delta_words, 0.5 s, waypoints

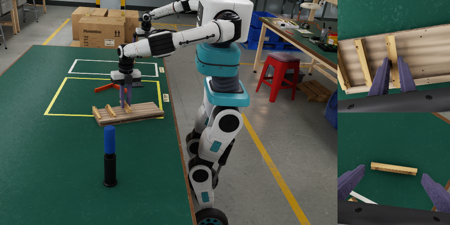R -137 665 2223, -11 97 23, 91 0 42, 128. L -154 674 1355, 0 100 0, 90 0 43, 18. Base. Camera 724, 3 46 89, 100 -7 0

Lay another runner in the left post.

R away 1 L left 1 down 13 away 1 tipaway 0 close 18 B500500500
